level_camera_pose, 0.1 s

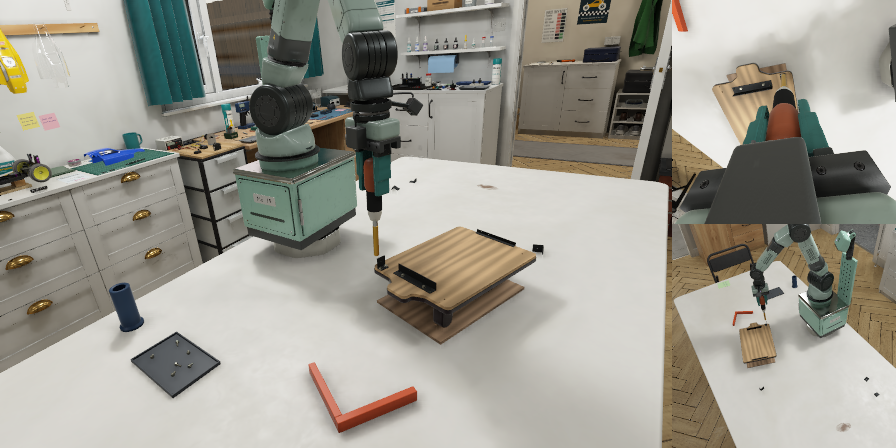R 50 251 717, -1 100 0, -58 0 81, 34. Camera 517, -3 41 91, 100 8 0
R513563429499600500442500581034

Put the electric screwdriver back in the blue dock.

R503561429499600500442499581000
